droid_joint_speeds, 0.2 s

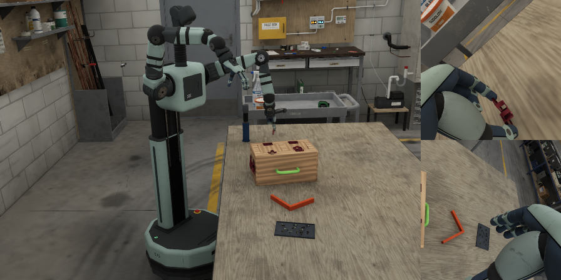R joints 162 15 37 96 44 -30 -13, 530 -140 473, 0 0 -100, 100 0 0, 81, tips 13 -10 103, 18 89 104, 3 89 105, -11 90 102. L joints 114 35 -3 106 48 1 98, 310 514 53, 13 11 -99, 64 -77 0, 24, tips 13 -14 105, 13 -64 105, 5 -37 58, -9 -34 52. Torso joints 755. Base. Camera 1617 -1600 892, -61 71 -34, 77 64 -5

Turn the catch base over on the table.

[0.00, 0.00, 0.00, 0.00, 0.00, 0.00, 0.00, 0.00, 0.000, 0.000, 0.000, 0.000, 0.000, 0.000, 0.000, 0.000, 0.000, 0.000, 0.000, 0.000, -0.19, -0.09, 0.16, 0.23, 0.23, 0.51, 1.03, 0.89, 0.000, 0.000, 0.000, 0.000, 0.000, 0.000, 0.000, 0.000, 0.000, 0.000, 0.000, 0.000, 0.000, 0.000, 0.000, 0.00]
